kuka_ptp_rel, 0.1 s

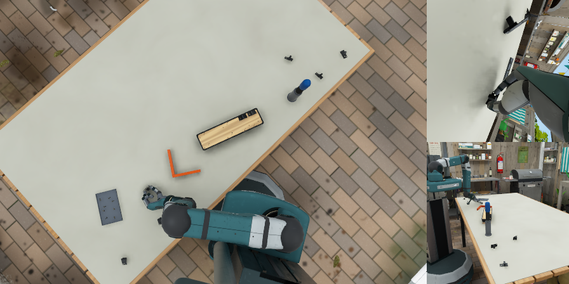R joints -97 71 114 -68 -72, 21 530 17, 49 68 -54, -83 55 -6, 11, tips 15 29 125, 15 65 126, 6 44 74. Torso joints 710. Base. Camera 173 274 1386, 11 3 -99, 28 -96 1

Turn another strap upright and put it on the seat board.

PTP_REL {A1 -0.04, A2 0.19, A3 -0.23, A4 0.05, A5 0.02}
GRIP(10.6)
